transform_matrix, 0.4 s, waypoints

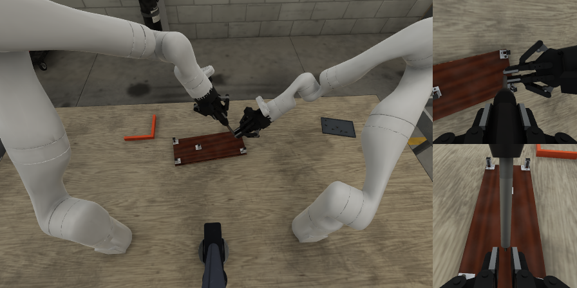R 441 -131 80, -13 75 -64, 98 18 0, 13. L 428 -42 219, 7 -41 -91, -9 -91 40, 28. Camera -90 -4 813, 55 -3 -84, -5 -100 0
right matrix: -0.115 0.984 -0.133 0.441 0.633 0.176 0.754 -0.131 0.766 0.003 -0.643 0.080; gripper: 0.013
left matrix: 0.994 -0.085 0.075 0.428 -0.048 -0.911 -0.410 -0.042 0.103 0.404 -0.909 0.219; gripper: 0.028

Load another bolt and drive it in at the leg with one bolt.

right matrix: -0.116 0.984 -0.133 0.441 0.632 0.176 0.754 -0.136 0.766 0.003 -0.643 0.081
left matrix: 0.993 -0.086 0.075 0.428 -0.048 -0.910 -0.412 -0.041 0.104 0.405 -0.908 0.224; gripper: 0.000
